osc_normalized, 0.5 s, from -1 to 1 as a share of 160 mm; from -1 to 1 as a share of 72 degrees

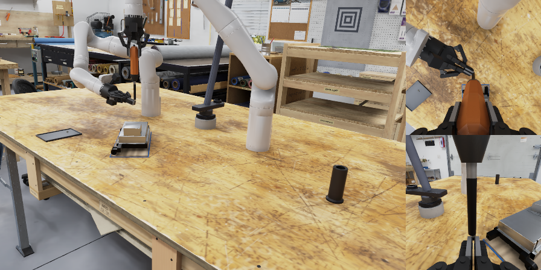R 257 -233 875, -26 94 -23, 96 27 0, 2. L 248 -209 1094, 0 0 -100, -75 67 0, 32. Camera 1137 976 1203, -72 -62 -31, -67 74 5

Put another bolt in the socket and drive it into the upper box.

[-0.004, 0.000, -0.007, 0.039, 0.008, -0.001, 1.00, 0.000, -0.001, -0.055, 0.000, 0.000, 0.000, 0.99]
